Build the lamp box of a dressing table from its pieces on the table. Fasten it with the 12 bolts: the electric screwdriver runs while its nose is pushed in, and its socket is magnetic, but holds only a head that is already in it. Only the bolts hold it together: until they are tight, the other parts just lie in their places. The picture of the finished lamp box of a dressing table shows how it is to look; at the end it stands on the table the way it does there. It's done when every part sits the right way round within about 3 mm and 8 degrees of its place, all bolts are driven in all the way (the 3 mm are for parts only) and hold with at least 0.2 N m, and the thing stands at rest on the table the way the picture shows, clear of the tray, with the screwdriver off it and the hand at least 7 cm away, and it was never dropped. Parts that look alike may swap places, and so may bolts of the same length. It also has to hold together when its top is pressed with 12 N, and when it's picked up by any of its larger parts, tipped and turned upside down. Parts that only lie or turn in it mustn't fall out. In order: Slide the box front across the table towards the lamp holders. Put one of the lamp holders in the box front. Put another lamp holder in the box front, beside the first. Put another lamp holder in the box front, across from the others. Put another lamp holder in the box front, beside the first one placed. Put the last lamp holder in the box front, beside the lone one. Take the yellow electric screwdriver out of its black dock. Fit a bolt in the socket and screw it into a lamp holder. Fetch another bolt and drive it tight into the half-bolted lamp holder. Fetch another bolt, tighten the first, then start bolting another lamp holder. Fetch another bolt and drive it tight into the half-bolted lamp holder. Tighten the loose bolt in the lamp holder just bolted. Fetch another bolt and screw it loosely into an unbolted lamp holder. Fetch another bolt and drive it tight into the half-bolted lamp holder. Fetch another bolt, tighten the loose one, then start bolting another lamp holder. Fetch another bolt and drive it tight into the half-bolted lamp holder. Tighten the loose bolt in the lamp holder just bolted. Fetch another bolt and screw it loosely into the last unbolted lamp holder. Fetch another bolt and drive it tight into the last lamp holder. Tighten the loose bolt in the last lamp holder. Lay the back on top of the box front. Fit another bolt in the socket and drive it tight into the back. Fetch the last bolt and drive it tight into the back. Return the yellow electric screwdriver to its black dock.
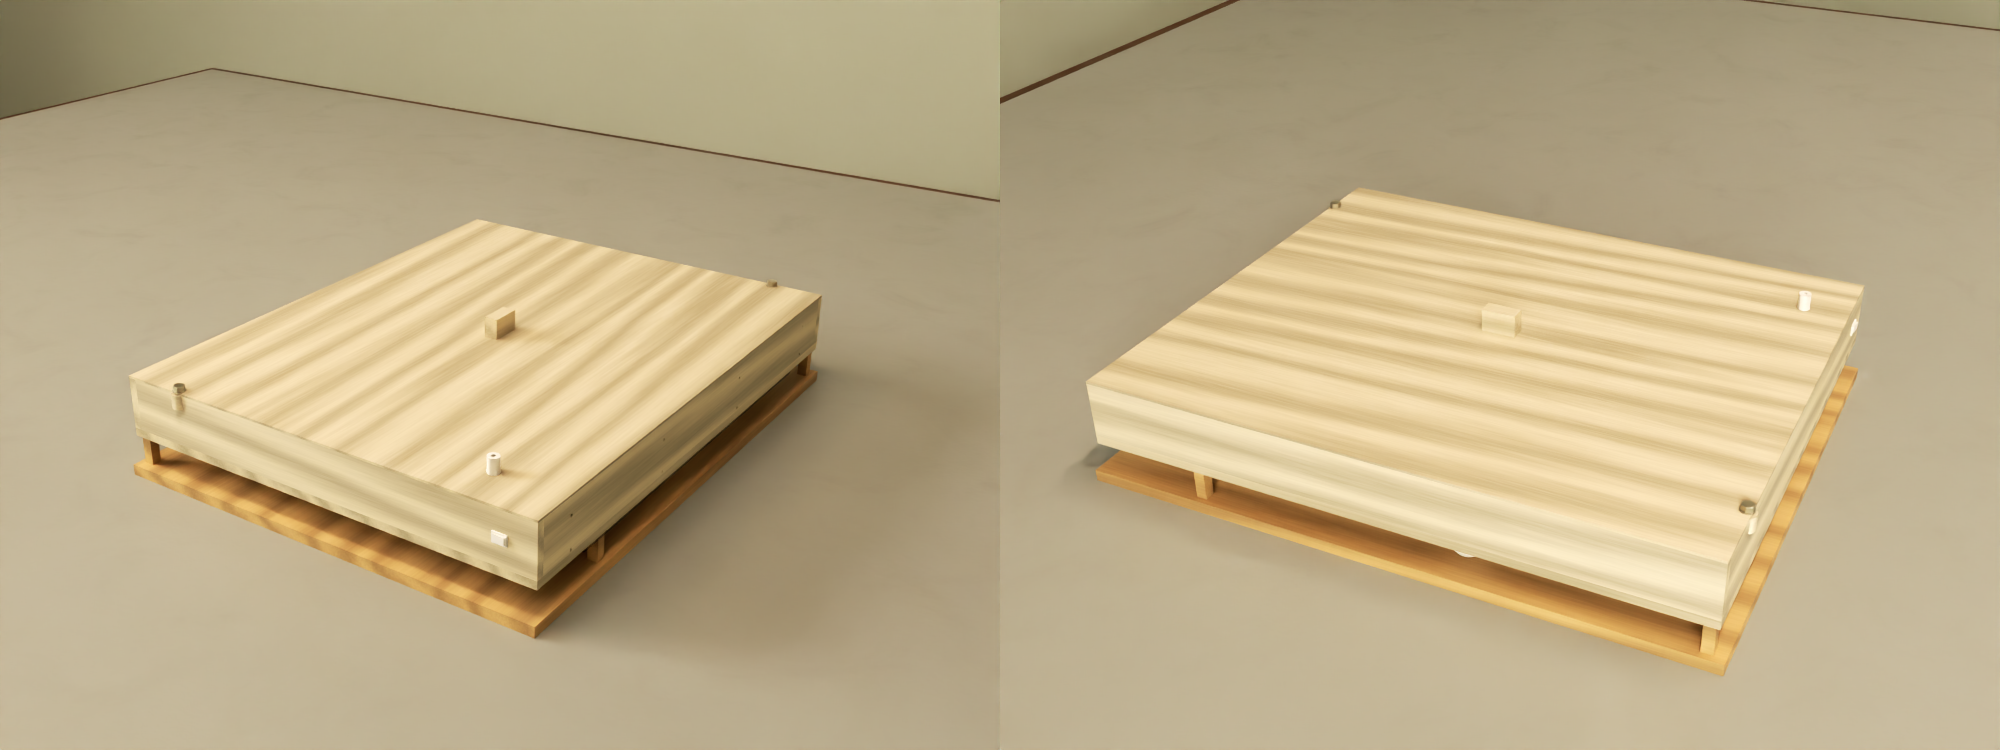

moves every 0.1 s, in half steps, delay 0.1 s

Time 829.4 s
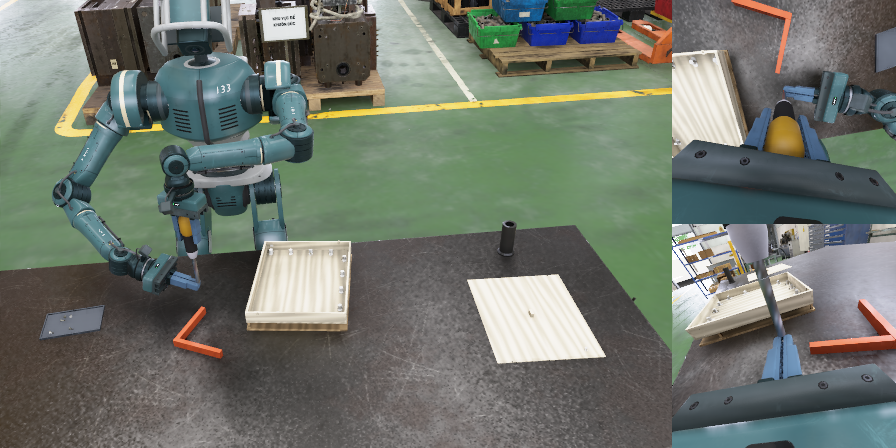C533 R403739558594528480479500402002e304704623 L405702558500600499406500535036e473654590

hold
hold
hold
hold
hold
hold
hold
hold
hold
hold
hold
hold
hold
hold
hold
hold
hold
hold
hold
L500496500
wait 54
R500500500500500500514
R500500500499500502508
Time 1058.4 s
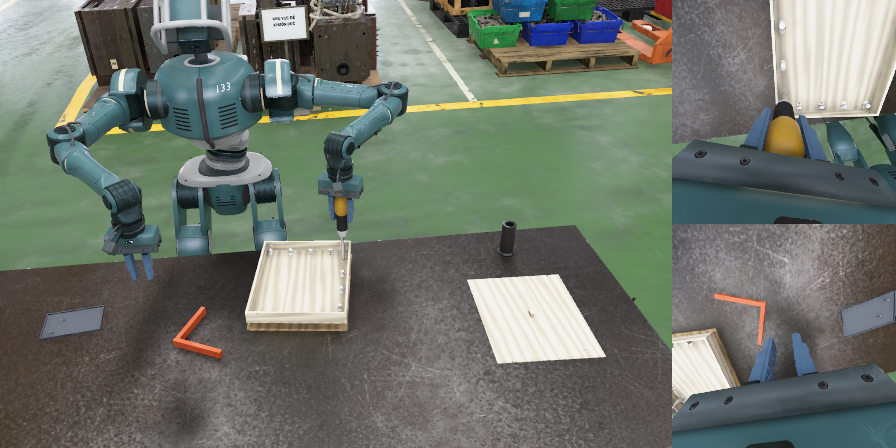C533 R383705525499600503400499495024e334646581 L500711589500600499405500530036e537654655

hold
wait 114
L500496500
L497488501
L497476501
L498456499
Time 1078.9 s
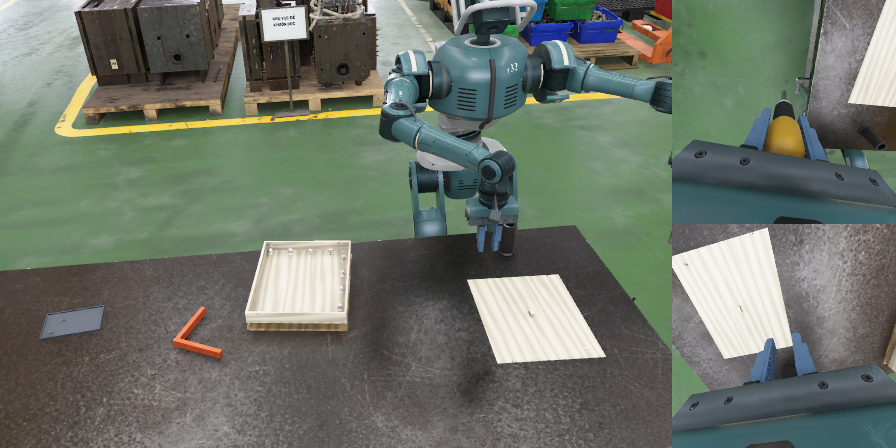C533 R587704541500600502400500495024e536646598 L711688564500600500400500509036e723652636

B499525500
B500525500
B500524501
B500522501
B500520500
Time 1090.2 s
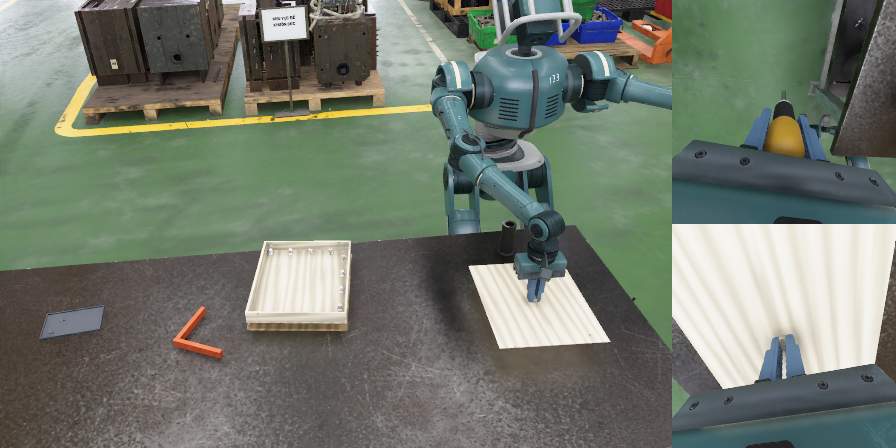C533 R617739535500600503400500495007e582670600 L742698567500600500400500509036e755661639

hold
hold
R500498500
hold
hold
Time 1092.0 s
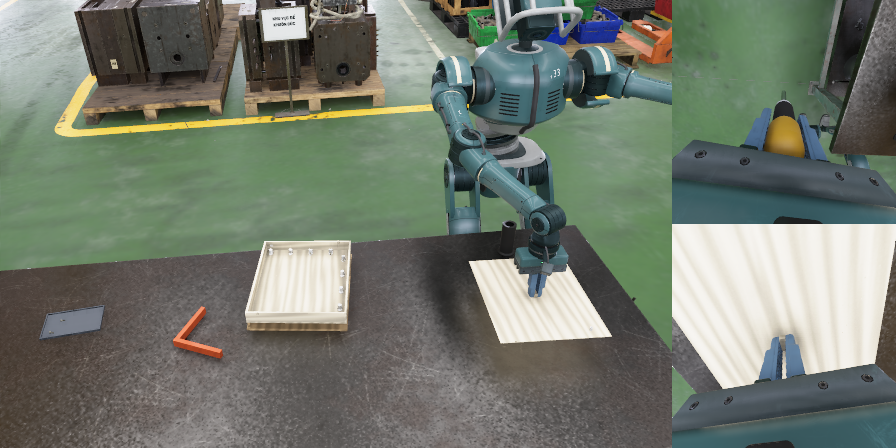C533 R617735535500600503400500495007e582667600 L742696567500600500400500509036e755659639

R501440503500496500500 L497492501
R503446506500488500500 L500492500
R504460513500476500500 L498494499
R502478522500462500500 L498494499
R501492528500452500500 L498492499
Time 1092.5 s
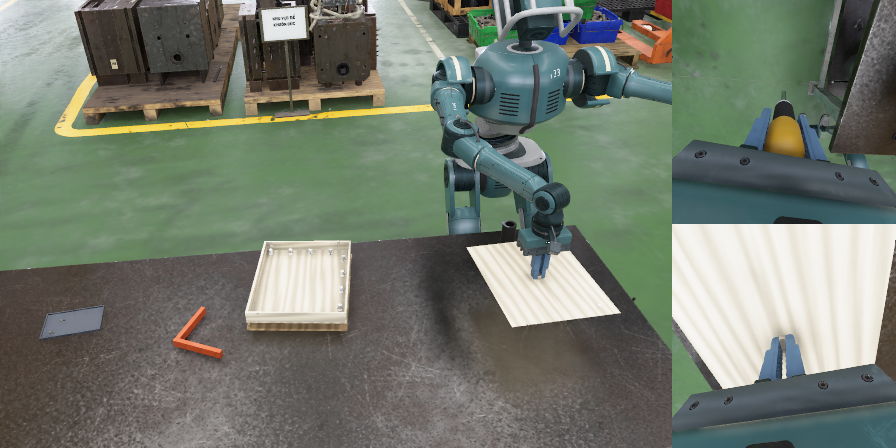C533 R617723537500600502402500482007e576660600 L741695567500600500400500509036e755659639

R500498527500448500500 L500492500
R501500525500446500500 L498494499
R502500526500444500500
R502500526500444500500 L498496499
R501500528502446501500
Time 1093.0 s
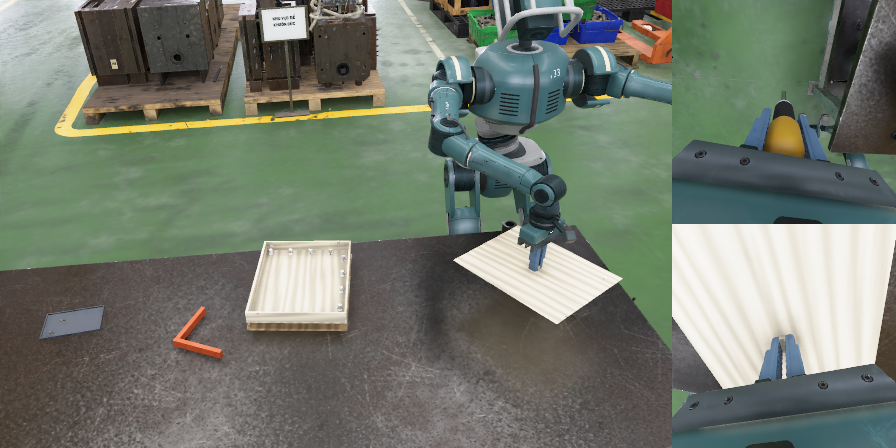C533 R618722545499600501423500436007e568659600 L741694567500600500400500509036e755658638

R503498529503446499500 L498494499
R501498528501446498500 L498494499
R503498529500446500500 L498494499
R502498530500446500500 L499494502500502500500
R504498531500446500500 L499492502
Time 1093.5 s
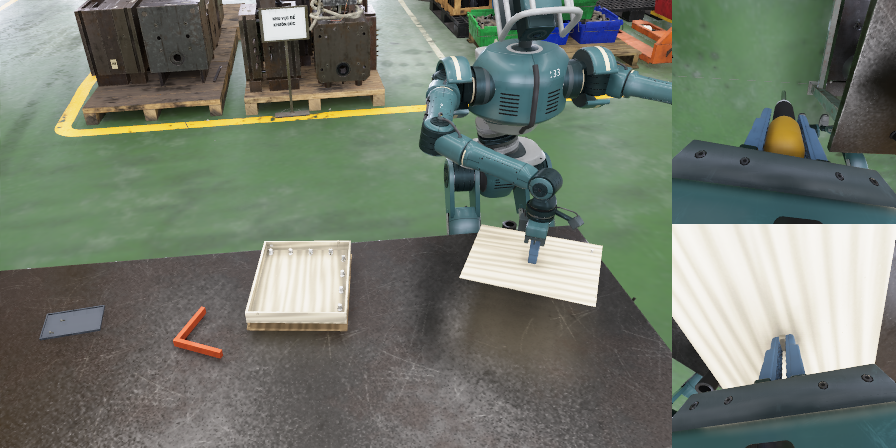C533 R618722553498600501465500406007e562659601 L741693566500600500400500509036e754658638

R503500529500446500500
R504500527502446501500 L498494499
R503502529502446501500 L500494500
R504502531500446500500 L500492500
R502502530501446498500 L500492500
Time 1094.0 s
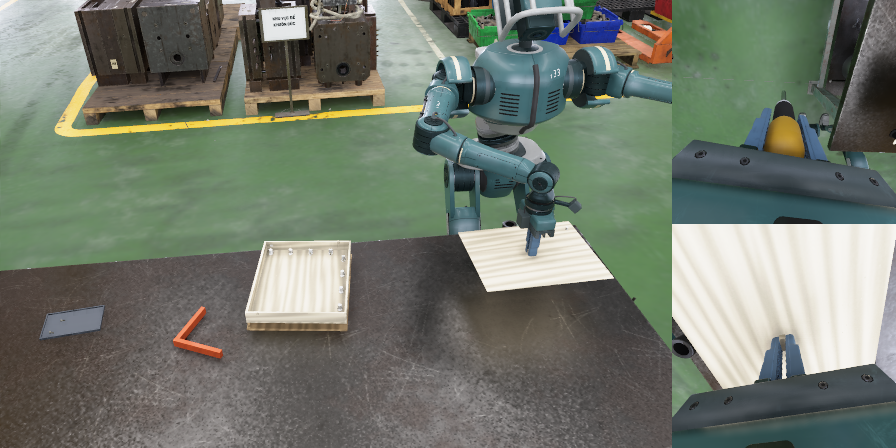C533 R619722561497600500516500401007e558658603 L741692566500600501400500510036e754658638

R500500530501446498500 L498492499
R501498528500446500500
R503498529500446500500 L497494501
R503498529502446501500
R503498529502446501500 L497494501
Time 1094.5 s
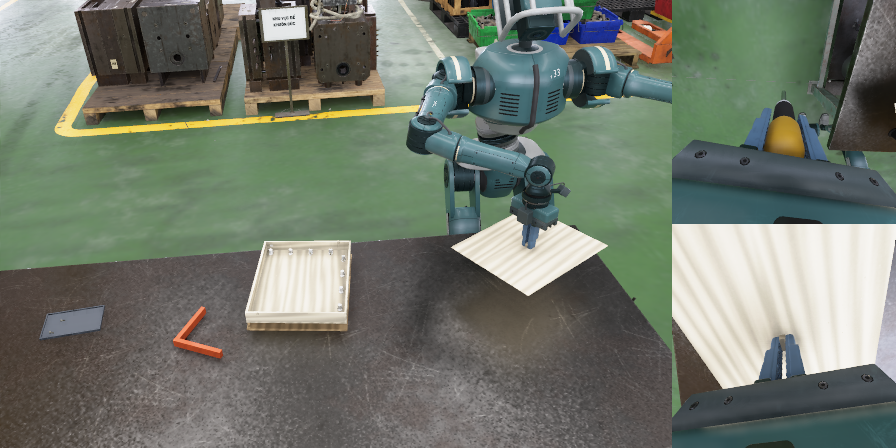C533 R619722569498600499563500422007e554658604 L740691566500600501400500509036e754657637

R503498529500446500500e492490503 L498494499
R503500529500444500500 L498492499
R501500528500444500500
R501500528500446500500 L500496500
R501498528500448500500 L498494499
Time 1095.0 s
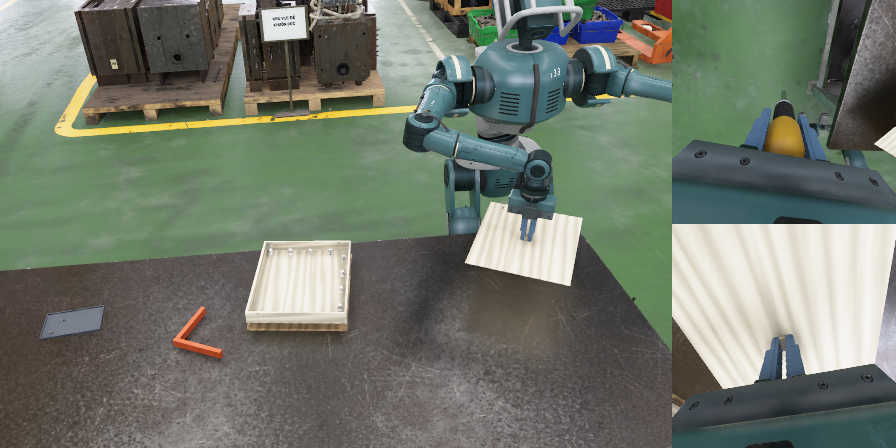C533 R620722576499600498593500464007e552657605 L740690566500600501400500509036e754656637

R501498523500456500500
R501500516500468500500 L497494501
R502500510502480501500
hold
hold
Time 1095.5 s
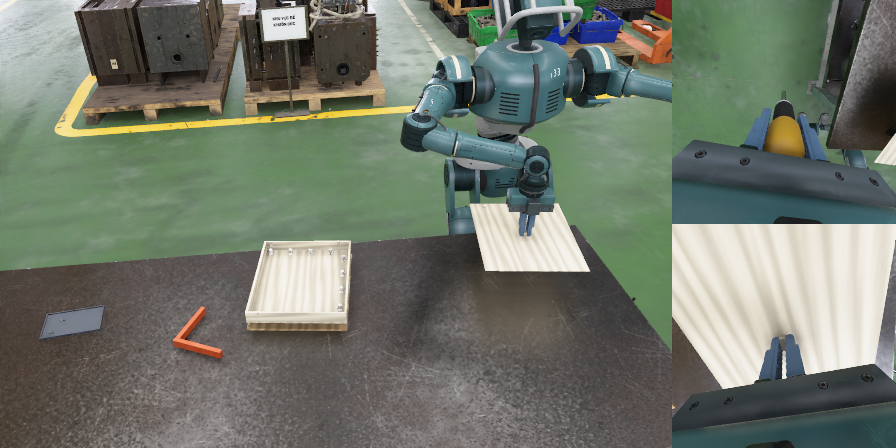C533 R620722581499600498600501495007e551657605 L740689566500600501400500510036e753656637

hold
L500498500
R500500500498500499500
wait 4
B500499500
B500497500
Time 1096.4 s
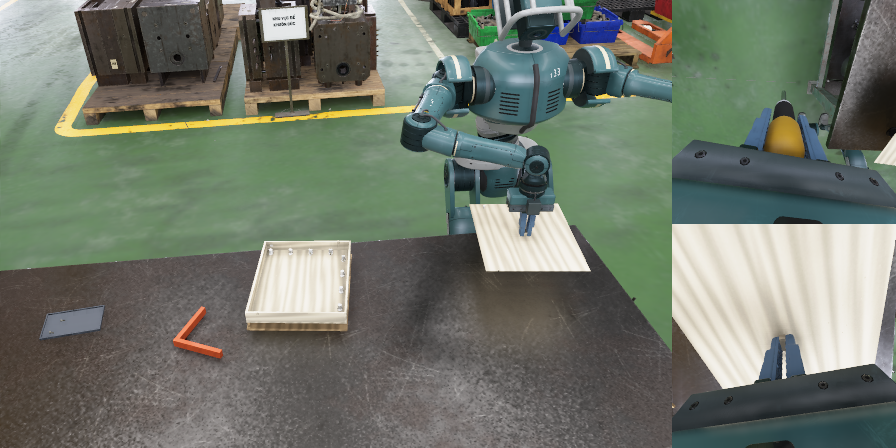C533 R620722581500600498600500495007e550657605 L740689566500600501400500509036e753656637

B500495500
B500493500
B500491500
B500489500
B500488500
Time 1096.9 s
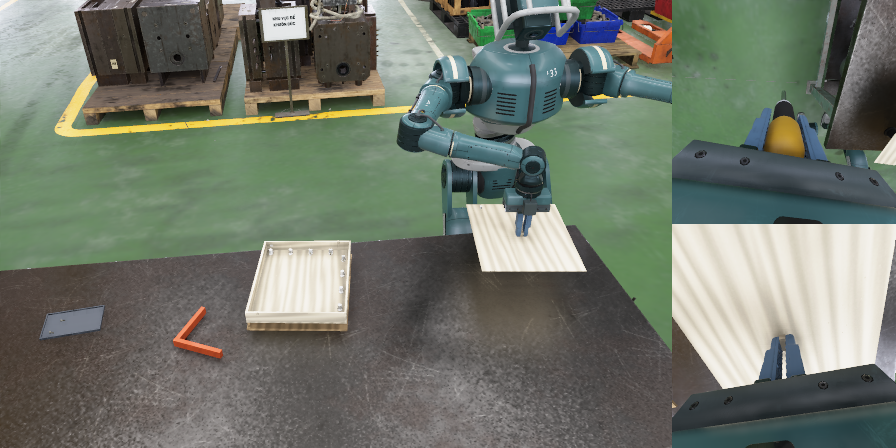C533 R617722580500600498600500495007e547657605 L737689566500600501400500510036e750656637

B500486500
B500484500
B500482500
B499481500
B499480499
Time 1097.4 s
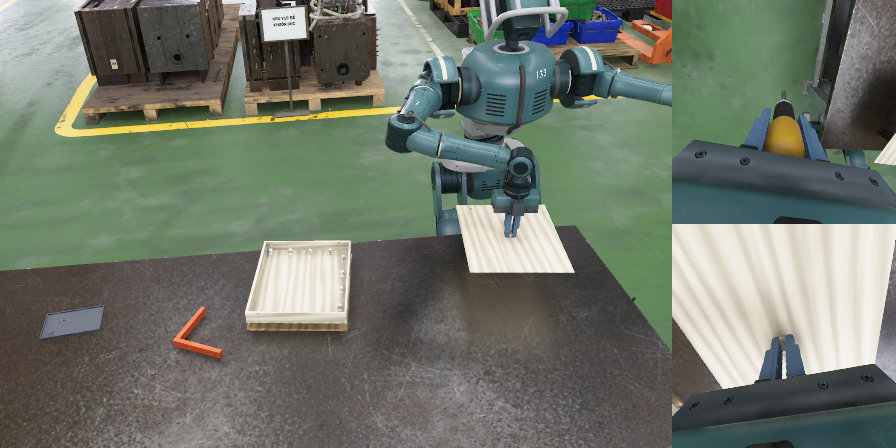C533 R609722580500600498600500495007e539657604 L729689565500600501400500510036e742656636

B500478499
B500476500
B500474500
R499498502 B500473500
B500472500
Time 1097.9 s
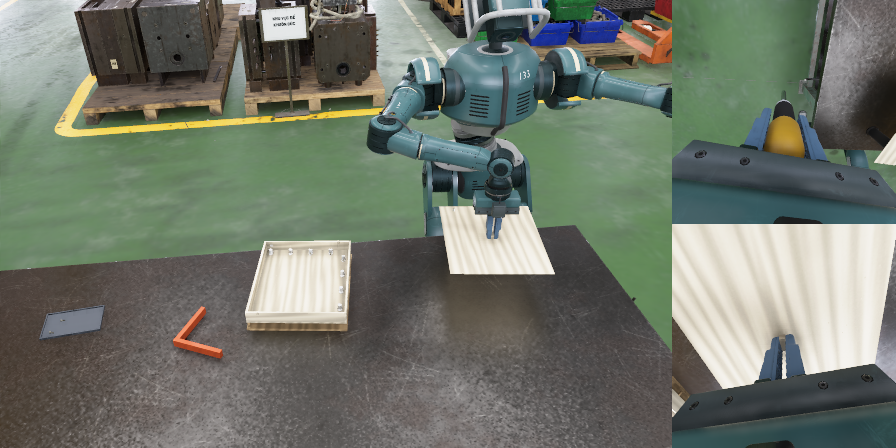C533 R597722579500600498600500495007e527657604 L716689564500600501400500510036e730656635

B500471500
B500469500
B499468500
B499467499
B500466499
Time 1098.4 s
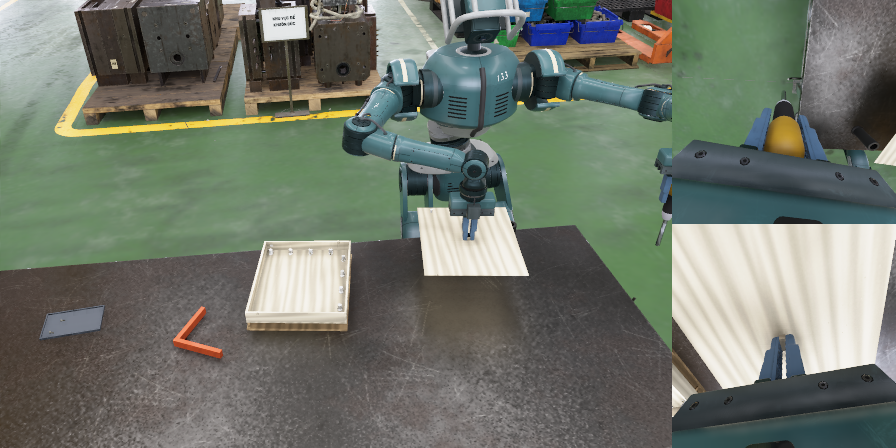C533 R580722578500600498600500495007e511657602 L700689563500600501400500510036e714656634

B500465500
B500464500
B499463500
B499463500
B500462500
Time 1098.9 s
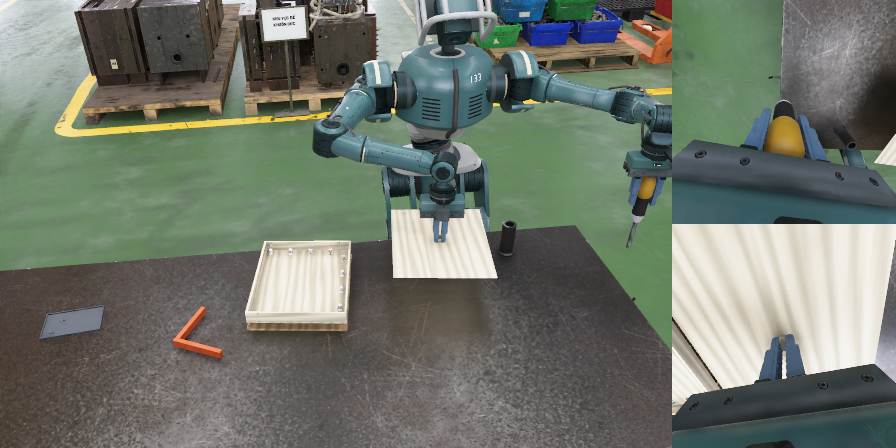C533 R561722576500600498600500495007e491657601 L680689561500600501400500510036e694656632

B500461499
B500460499
B500460500
B500460500
B499460500
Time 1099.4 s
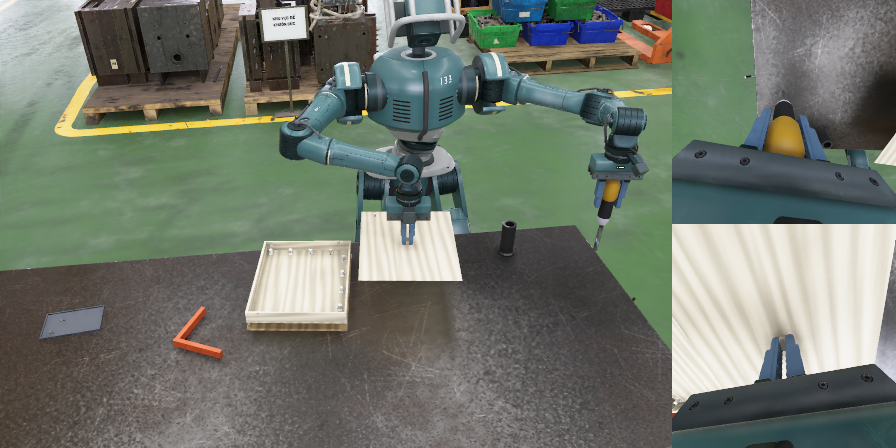C533 R539722575500600497600500494007e470657600 L659689560500600501400500510036e673656630

B499459499
B499459499
B500459500
B500459500
B500459500
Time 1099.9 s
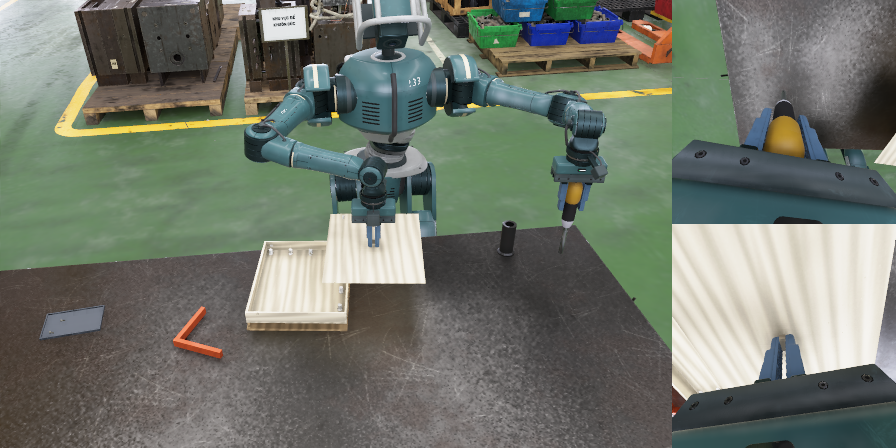C533 R517722573500600498600500494007e447657598 L636689558500600501401500510036e651656629

B500460500
B500460500
B499460499
B499461499
B500462500
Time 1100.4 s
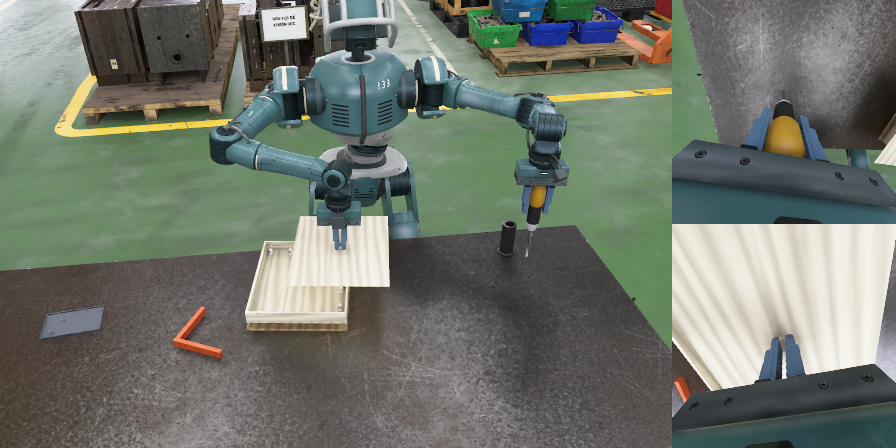C533 R495722572500600498600500494007e425657597 L614689556500600501401500510036e629656627

B500462500
B500462500
B499463500
B499464500
B500465499
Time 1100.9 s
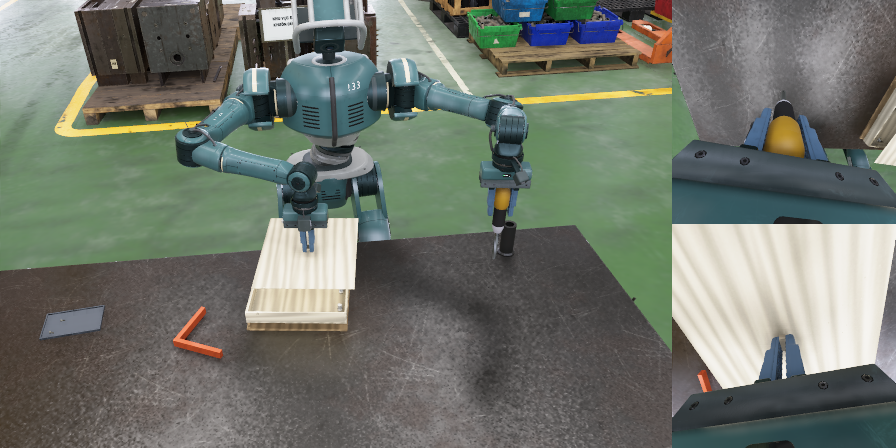C533 R474722570500600498600500494007e405657595 L593689555500600501401500510036e608656626

B500466499
B500468500
B500469500
B500469500
B499470500
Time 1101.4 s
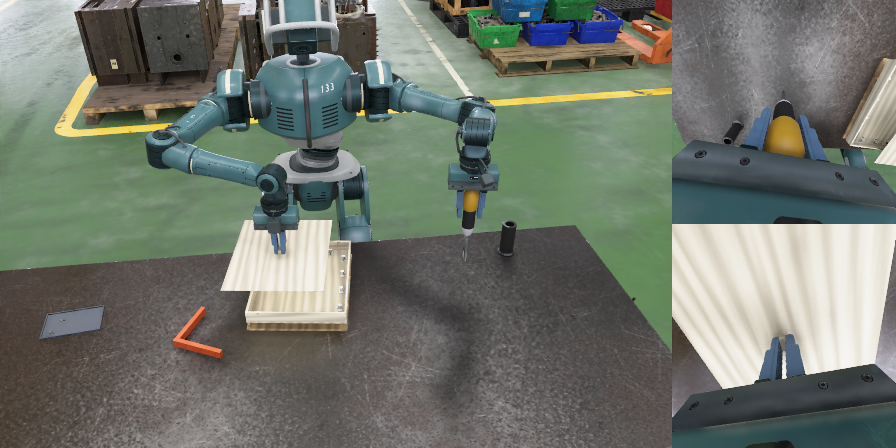C533 R456722569500600497600500494007e386657594 L575689553500600500401500510036e590656624

B499472500
B500474499
B500475499
B500477500
B500478500
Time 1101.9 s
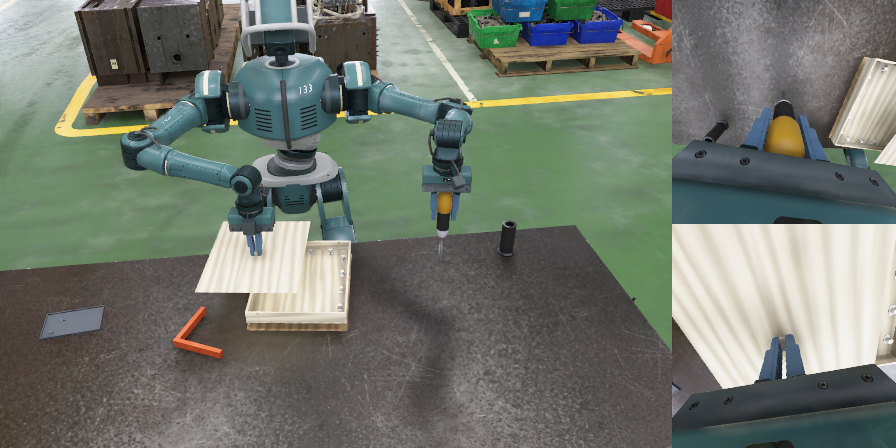C533 R441722568500600498600500494007e371657593 L560689552500600501401500511036e574656623

B500480500
B500481500
B500483500
B500484500
B499486500
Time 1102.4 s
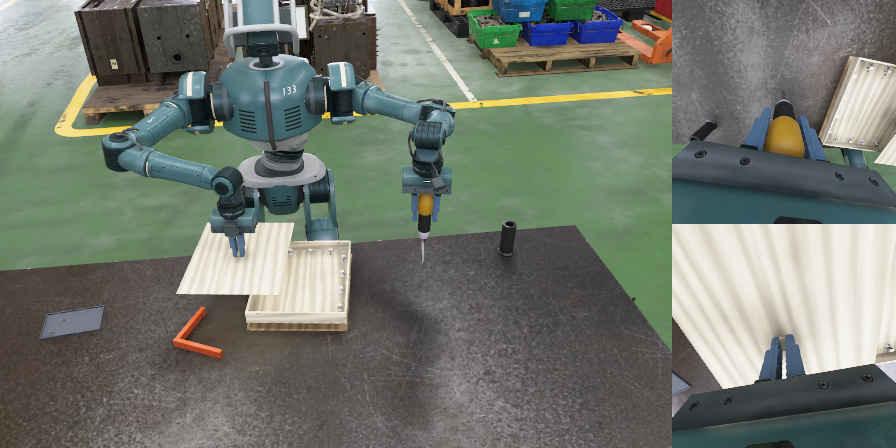C533 R430722567500600498600500494007e360657593 L549689551500600501401500511036e564656622

B499488500
B500490500
B500492500
B500494500
B500496500
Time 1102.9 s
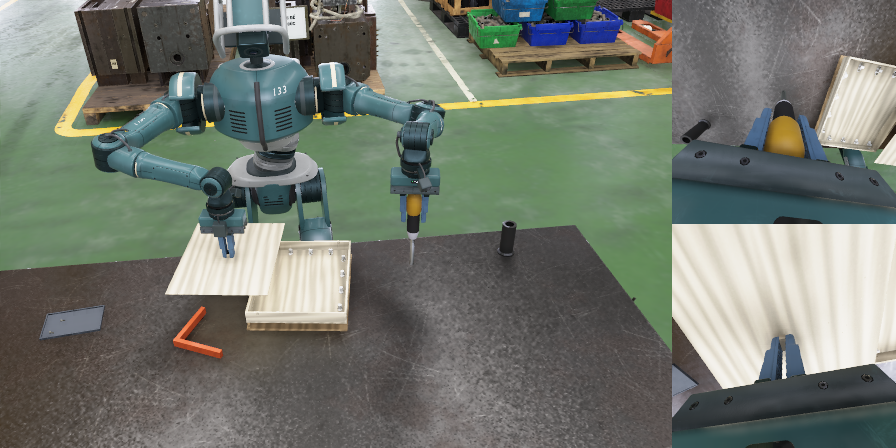C533 R424722567500600498600500494007e354657592 L543689551500600501401500511036e557656622

B500497500
hold
hold
hold
hold
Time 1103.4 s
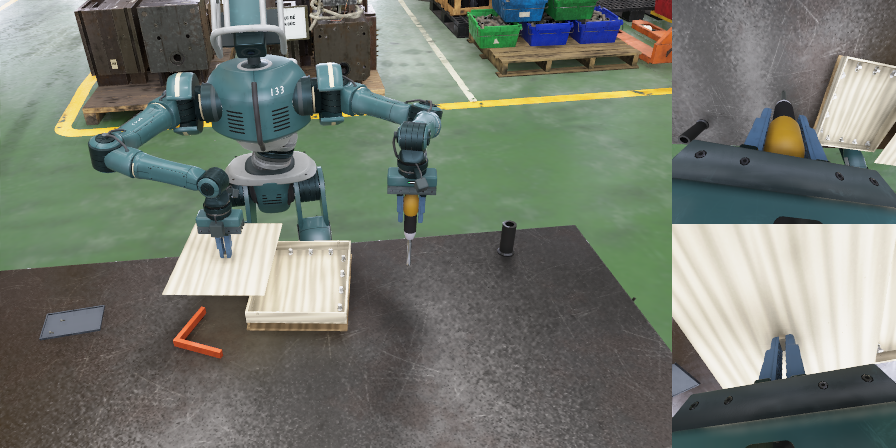C533 R422722567500600498600500494007e353657592 L542689551500600501401500511036e556656622

hold
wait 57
R506500501
R521502499
R541506499
R570510500
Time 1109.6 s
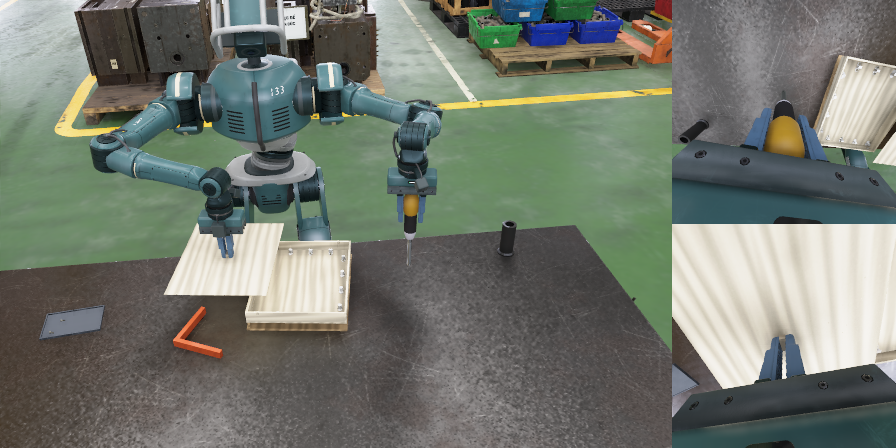C533 R424722567500600498600500494007e355657592 L542689551500600501401500511036e556656622

R591514502
R601516501498498499500
R602516499
R603516502
R599516504500498500500
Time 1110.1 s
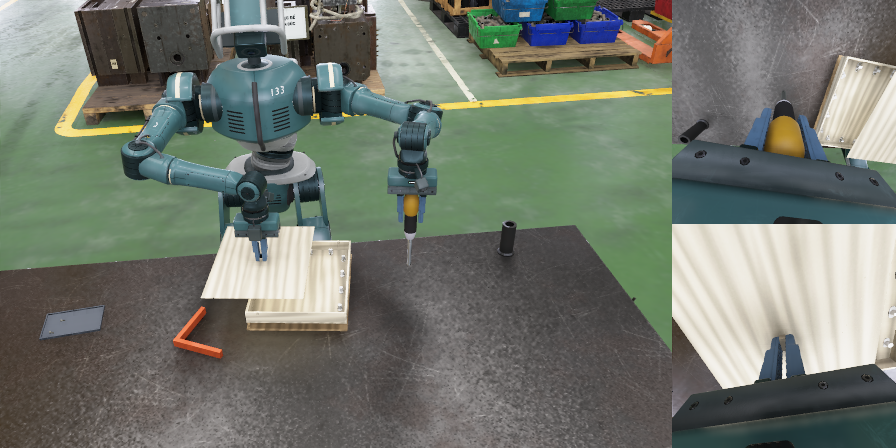C533 R448726567499600497600501495007e377661587 L542689551500600501401500511036e556656622

R595516504
R577518504
R549518501
R524514497
hold
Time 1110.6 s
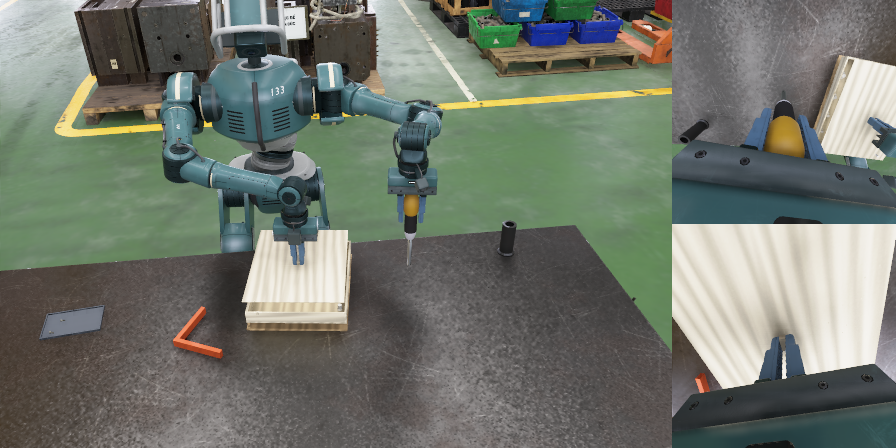C533 R470731568499600498600501495007e399664589 L542689551500600501401500511036e556656622

R500502500
hold
hold
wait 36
R500506500
R498514499
